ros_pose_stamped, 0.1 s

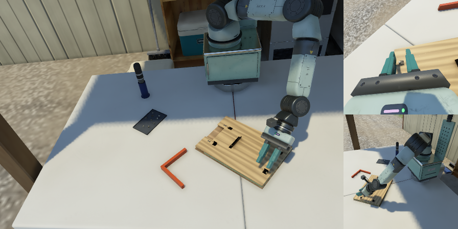R 593 82 836, 61 -49 -62, -63 -78 0, 28. Camera 1205 -51 1654, -72 -19 -67, -10 98 -16
pose: {position: {x: 0.5926, y: 0.0822, z: 0.8356}, orientation: {x: 0.849, y: -0.301, z: 0.409, w: 0.145}}
gripper: {position: 0.0285}

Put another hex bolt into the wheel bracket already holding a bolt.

pose: {position: {x: 0.5809, y: 0.0671, z: 0.8379}, orientation: {x: 0.867, y: -0.366, z: 0.312, w: 0.129}}
